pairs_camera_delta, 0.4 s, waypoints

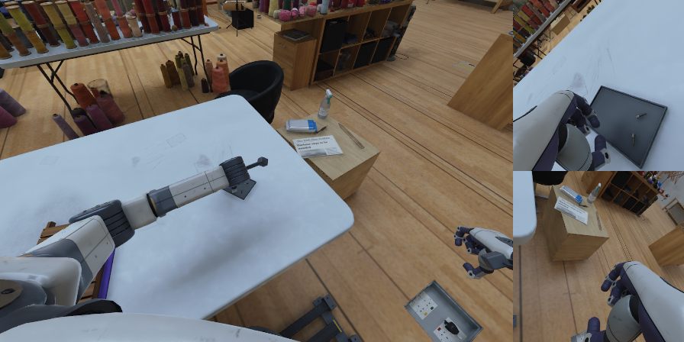R 516 216 545, 0 65 76, 21 -74 64, 26, tips 16 18 107, 16 76 107, 6 44 75, -10 40 66, -21 39 59. L -97 56 802, 0 66 75, 47 67 -58, 4, tips 18 -33 106, 18 -61 108, 7 -43 74, -10 -41 66, -21 -39 60. Base. Head 12 49. Camera 683, 0 -65 -76

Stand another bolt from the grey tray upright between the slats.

R: position x=+0 y=+0 z=+0 grip=-1 thumb thumb_x=+0 thumb_y=+0 thumb_z=+0 index index_x=+0 index_y=+0 index_z=+0 middle middle_x=+0 middle_y=+0 middle_z=+0 ring ring_x=+0 ring_y=+0 ring_z=+0 little little_x=+0 little_y=+1 little_z=+1 | L: position x=+10 y=+2 z=+3 rotation rx=-0.1 ry=+18.0 rz=+20.5 grip=-1 thumb thumb_x=+0 thumb_y=-1 thumb_z=+0 index index_x=+0 index_y=+2 index_z=-1 middle middle_x=+0 middle_y=+0 middle_z=+0 ring ring_x=+0 ring_y=+0 ring_z=-1 little little_x=+0 little_y=+0 little_z=+0 | base forward=+0 left=+0 turn_left=+0.0 | head pan=-0.1 tilt=+0.0
